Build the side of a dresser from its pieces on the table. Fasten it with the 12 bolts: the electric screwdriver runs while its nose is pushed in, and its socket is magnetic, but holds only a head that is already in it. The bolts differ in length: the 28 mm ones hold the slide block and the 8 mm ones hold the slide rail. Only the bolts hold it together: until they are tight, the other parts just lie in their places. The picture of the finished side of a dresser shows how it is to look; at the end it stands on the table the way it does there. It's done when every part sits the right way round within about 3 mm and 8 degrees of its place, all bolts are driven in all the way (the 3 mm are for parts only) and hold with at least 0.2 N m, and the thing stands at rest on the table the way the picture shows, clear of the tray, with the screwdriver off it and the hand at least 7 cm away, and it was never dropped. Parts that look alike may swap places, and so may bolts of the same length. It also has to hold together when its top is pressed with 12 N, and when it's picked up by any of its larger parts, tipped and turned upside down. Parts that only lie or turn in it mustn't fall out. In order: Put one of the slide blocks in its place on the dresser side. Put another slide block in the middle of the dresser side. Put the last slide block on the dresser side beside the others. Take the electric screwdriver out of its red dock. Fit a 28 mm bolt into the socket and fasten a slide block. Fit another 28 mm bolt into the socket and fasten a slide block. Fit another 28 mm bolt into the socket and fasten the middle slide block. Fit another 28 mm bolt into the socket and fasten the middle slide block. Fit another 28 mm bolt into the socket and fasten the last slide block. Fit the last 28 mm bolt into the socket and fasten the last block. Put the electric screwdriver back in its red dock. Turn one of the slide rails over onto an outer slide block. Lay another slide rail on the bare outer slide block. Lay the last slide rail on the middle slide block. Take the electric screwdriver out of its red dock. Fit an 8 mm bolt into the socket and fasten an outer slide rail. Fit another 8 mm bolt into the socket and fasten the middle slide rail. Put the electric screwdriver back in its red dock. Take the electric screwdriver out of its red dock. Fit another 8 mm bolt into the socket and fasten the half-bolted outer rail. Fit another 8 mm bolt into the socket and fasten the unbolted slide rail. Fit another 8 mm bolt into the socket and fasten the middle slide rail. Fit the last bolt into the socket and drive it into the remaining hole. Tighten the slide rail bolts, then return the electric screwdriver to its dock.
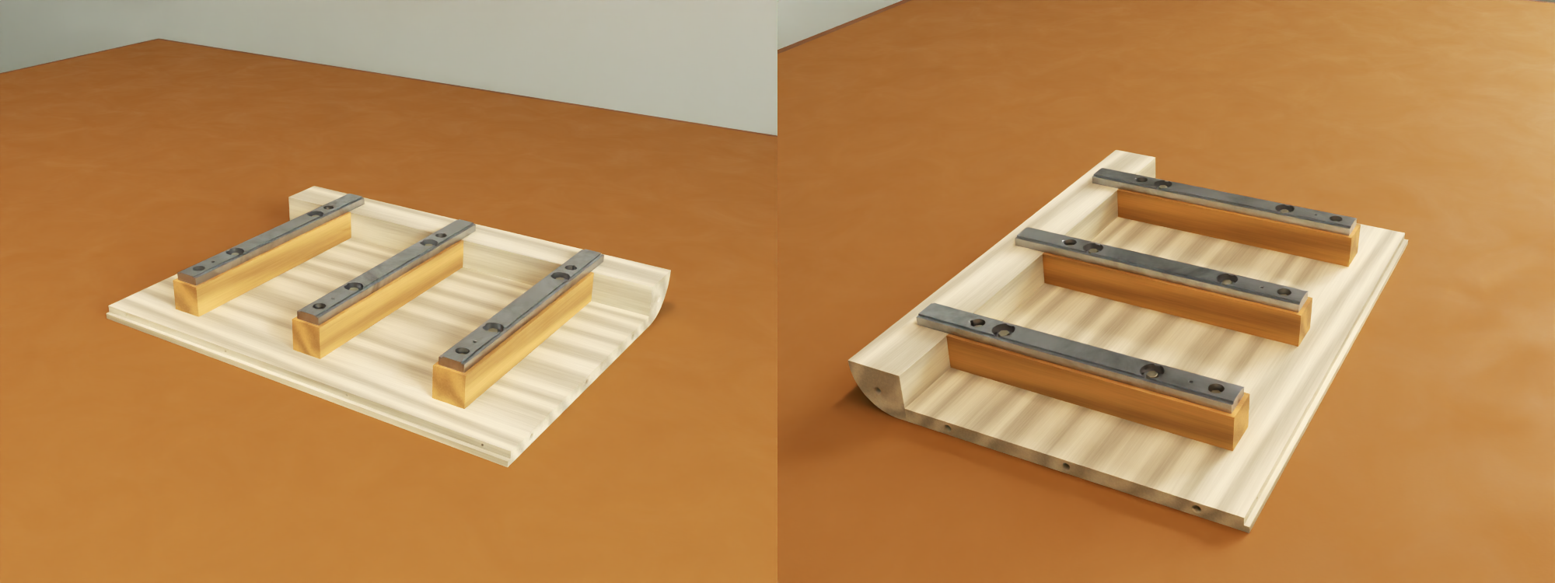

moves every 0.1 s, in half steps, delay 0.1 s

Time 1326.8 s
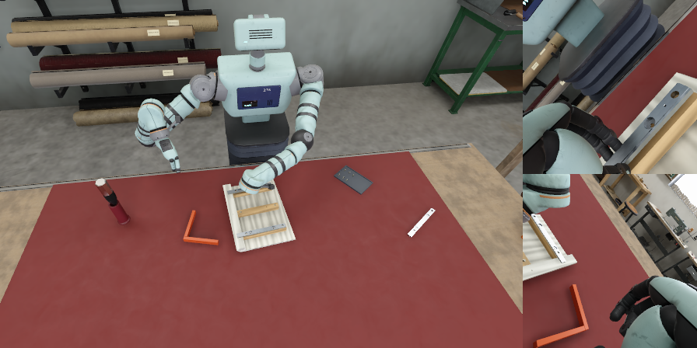C549 R429688419500600500547500412018t513518591i514561592m505537562e387699476 L493736437497600505523506403011t513470603i519446605m505446605e546691463

hold
L501496503500500500500t502485495i499508498m500506498
L501496503t501493498i500504499m500503499
Lt500501500i500499500m500499500
hold
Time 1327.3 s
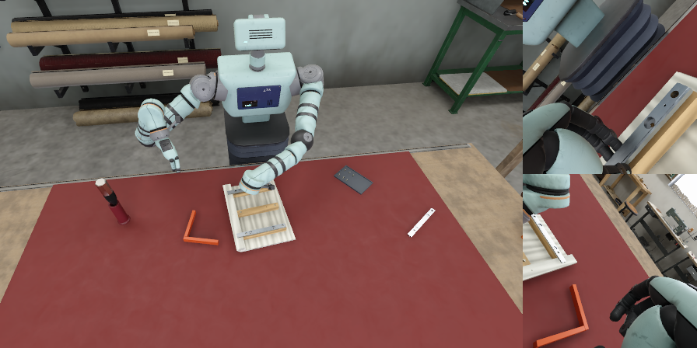C549 R429687419500600500547500412018t513518591i514561592m505537562e387699476 L493737437497600506523506403012t514471604i519446605m506446605e546692463

Lt500501500i500498500m500498500
Lt500502500i500498500m500498500
Lt500506500
Lt499506500
Lm500499500
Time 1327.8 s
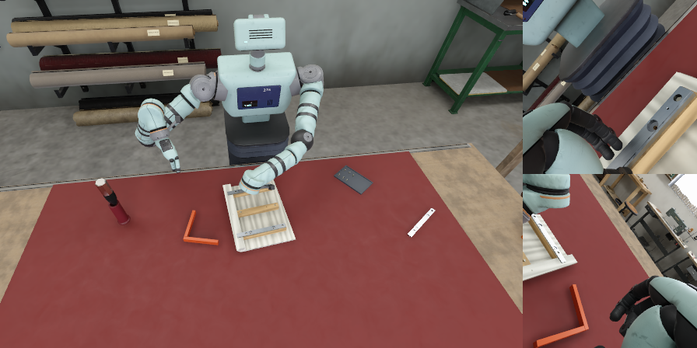C549 R429687420500600500547500412018t513518591i514561592m505537562e387699476 L493736437497600506523506403019t513475604i519443605m505443605e546692463

hold
hold
Lt500501501
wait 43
L503490503t500505500i501495500m500495500
L503474503
L502460501
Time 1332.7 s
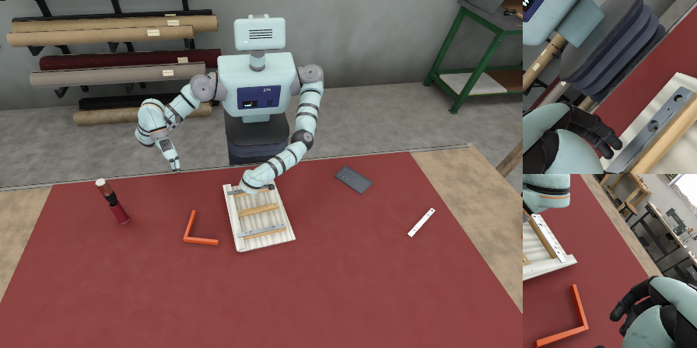C549 R429688420500600500547500412018t513518591i514561592m505537562e387699476 L493736437497600506523506403025t513480605i520442605m506442605e546691463

L501456503i500498500
L500464504
L502480505
hold
hold
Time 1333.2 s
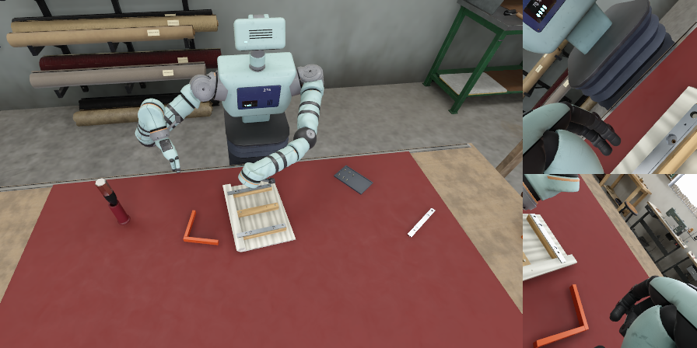C549 R429687420500600500547500412018t513518591i514561592m505537562e387699476 L493727437497600506523506403033t512484605i520438605m506438605e548687461

hold
hold
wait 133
B499502500
B495510500
B490522500
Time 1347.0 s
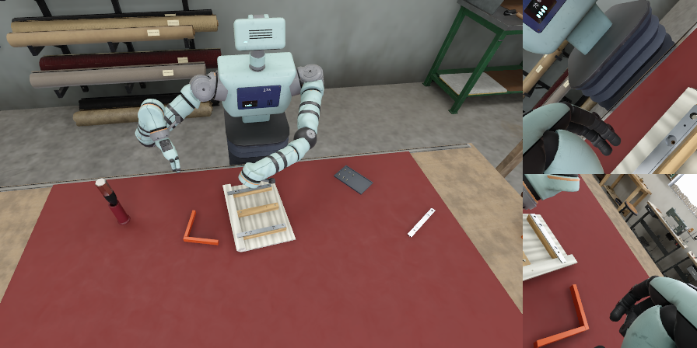C549 R429688420500600500547500412018t513518591i514561592m505537562e387699476 L494728437497600506523506403033t512484605i520438605m506438605e548687462

B484535500
B479544501
B477549501
B477550500
B479545500
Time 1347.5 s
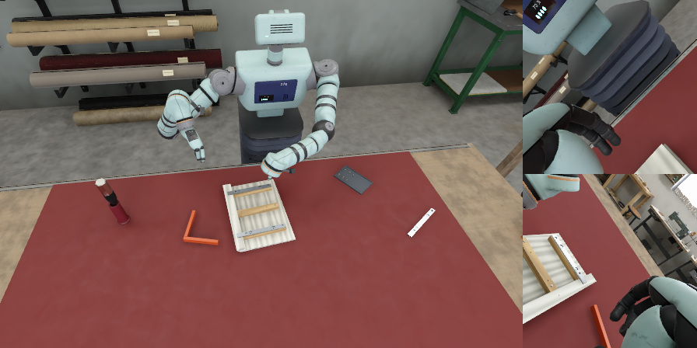C549 R451687434500600500547500412018t513518591i514561592m505537562e405698487 L515727451496600506523506403033t513484605i520438605m506438605e567687473

B483536501
B489524501
B495510500
hold
hold
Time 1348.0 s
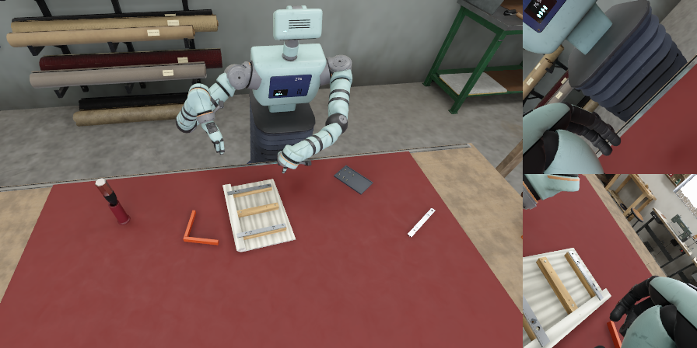C549 R464687442499600500548500412018t513518591i514561592m505537562e421699497 L528727459496600506523506403033t513484605i520438605m506438605e581687484

hold
hold
hold
hold
hold
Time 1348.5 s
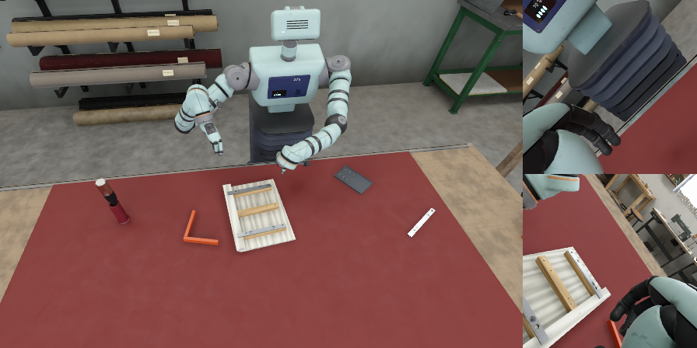C549 R463687442500600500548500412018t513518591i514561592m505537562e421699497 L527727459496600506523506403033t513484605i520438605m506438605e582687483

hold
hold
hold
hold
Lt500502500i499497501m500502499
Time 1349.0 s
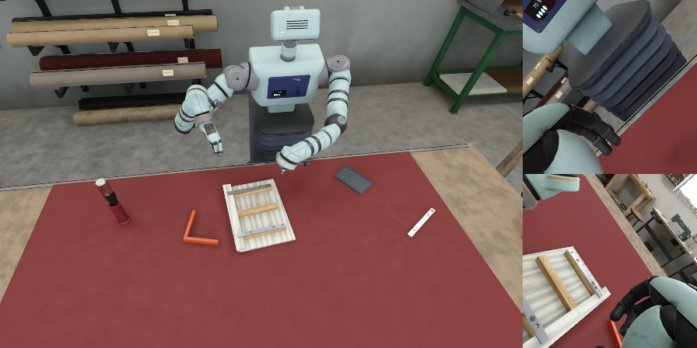C549 R463687441500600500548500412018t513518591i514561592m505537562e421699497 L527728459497600506523506403033t513484605i520438605m506438605e582687483

Lt500509501i498489502m499513492
Lt500519501i496481501m499521479
Lt500523499i495479498m500522466
Lt501518497i495485496m500512468
Lm500505481
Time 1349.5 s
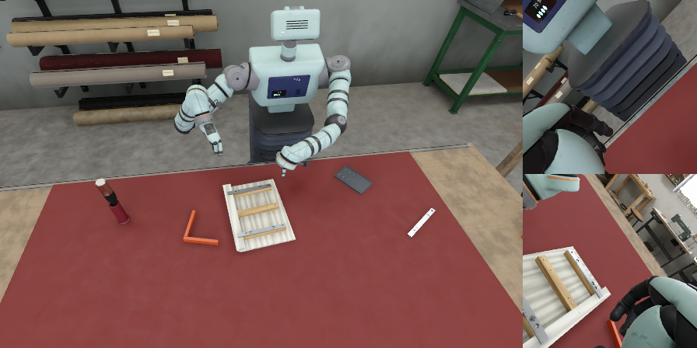C549 R463688441500600500548500412018t513518591i514561592m505537562e421699497 L527728459497600506523506403052t512504605i516416606m504462577e582687483

Lt500505499m501501492
Lm500500496
hold
Lm500500499
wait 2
Lt500493501i499503500
L501494503t500489499i499508496
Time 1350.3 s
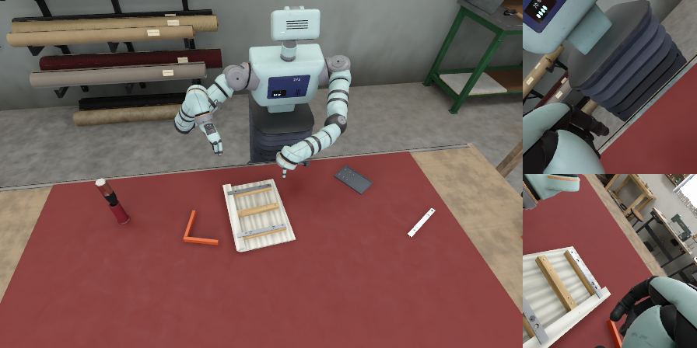C549 R463687441500600500548500412018t513518591i514561592m505537562e421699497 L527728459497600506523506403059t513511603i513414605m505463563e582687483

L501490503t500486494i500511491
L502484505t500487487i500509488
L502480505t500490488i500508488
L503476503t501490492i501509494
L503476503t500490497i501510497
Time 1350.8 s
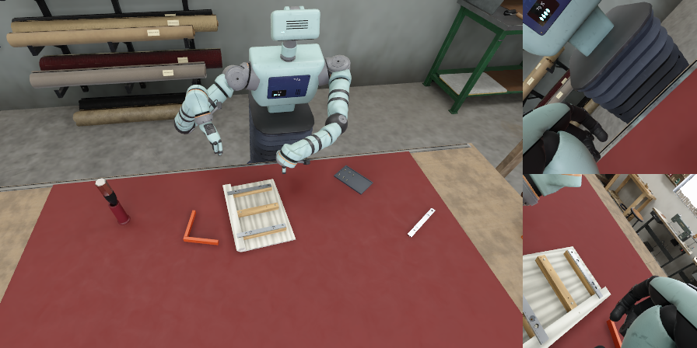C549 R463687441500600500548500412018t513518591i514561592m505537562e421699497 L527725459497600506523506403033t513492594i513430594m505463563e582685483

L503476503t500497499i500502499
L503476503t500494499i500504499m500500498
L501476503t501491498i501507498m500500497
L502476501t501488497i502511496
L502480501t501490498i501509497m500500497
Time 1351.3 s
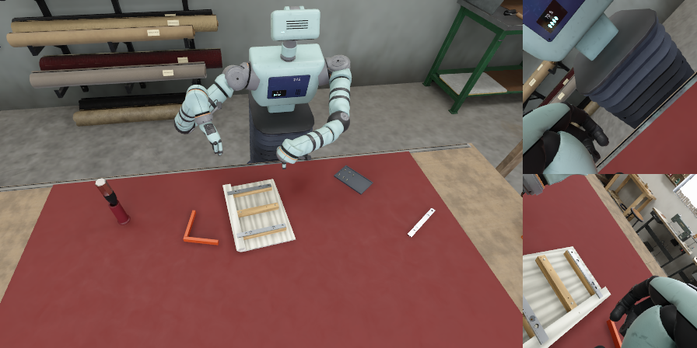C549 R463687441500600500548500412018t513518591i514561592m505537562e421699497 L527719459497600506523506403017t513481590i514440591m505463561e583682482

L501488503t501492498i501507498m500500497
Lt500507502i499494503m500500503
L503496503
hold
hold
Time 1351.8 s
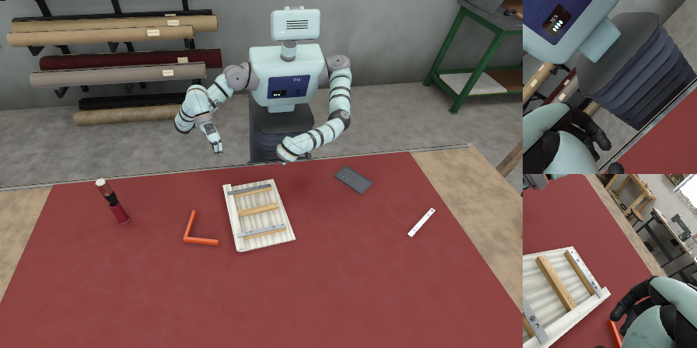C549 R463688441500600500548500412018t513518591i514561592m505537562e421699497 L527717459496600506523506403011t514477590i514443590m505464561e583680481

hold
hold
L507498499499494497500
L525500483500474491500
L555508457500440480500
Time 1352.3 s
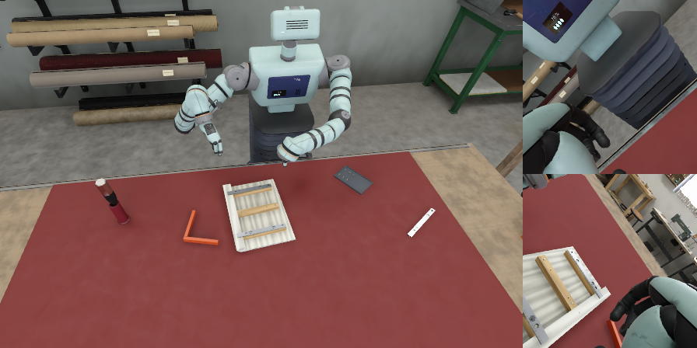C549 R463687441500600500548500412018t513518591i514561592m505537562e421699497 L528717458498600505527506404016t514481590i514441591m505463562e584680481

L590516431501402468500e564510500
L629524409506368459500e586518508
L667530393509340456500e604520516
L708536385510316458500e621522528
L750536389507302466500e631518546
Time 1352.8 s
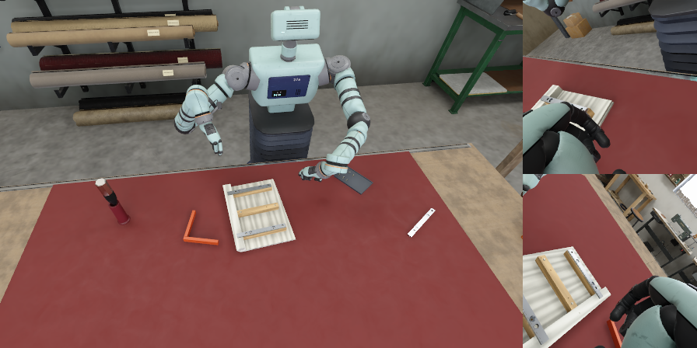C549 R463688441500600500548500412018t513518591i514561592m505537562e421699497 L561723435518595524598484488016t514481590i514441591m505463562e604683483

L788528402499300473500e629512558
L815510425487306481500e623506569
L820488456473322486500
L804466488464346488500e593492575
L766450513459378488500
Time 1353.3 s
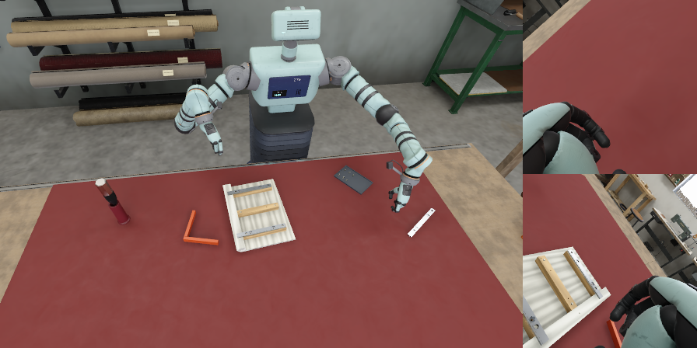C549 R463687441500600500548500412018t513518591i514561592m505537562e420699498 L640727412482597519488479597016t514481590i514441591m505463562e638685499

L706446525461412489500
L636456524471444491500
L568474515485472493500
L519488506494490495500
hold
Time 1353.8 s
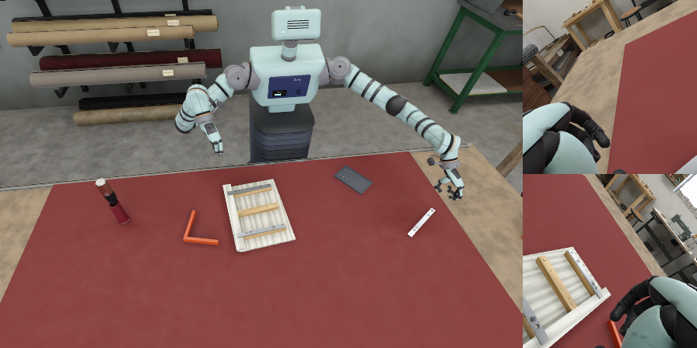C549 R463687441500600500548500412018t513518591i514561592m505537562e421699498 L681717415486598485434503575016t514481590i514441591m505463562e652681511

hold
L499496502500500500500
hold
hold
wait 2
L498498504
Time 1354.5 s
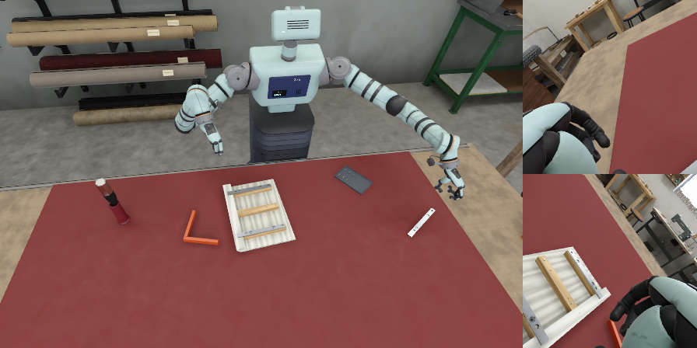C549 R463687441500600500548500412018t513518591i514561592m505537562e421699498 L681717415487598484434504575016t514481590i514441591m505463562e652682512

L498508504
L499518506
L500534504
L499544502
L497538501
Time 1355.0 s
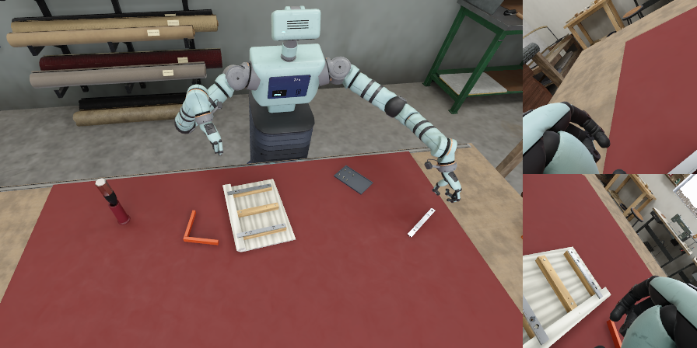C549 R463687441500600500548500412018t513518591i514561592m505537562e421699498 L681723415487598484434503575016t514481590i514441591m505463562e652684512

L497526503
L496512505
L498502504
hold
hold
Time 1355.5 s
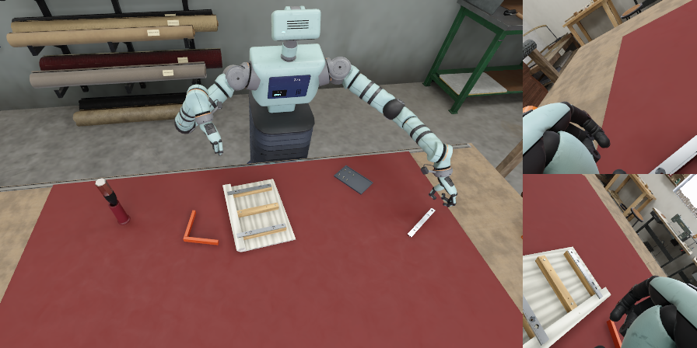C549 R463687441500600500548500412018t513518591i514561592m505537562e421699498 L681729415487598484434504575016t514481590i514441591m505463562e650687512

hold
hold
hold
hold
hold
L498496504
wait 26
L499498502
L499506502
L498516504
L499530502
L498540499
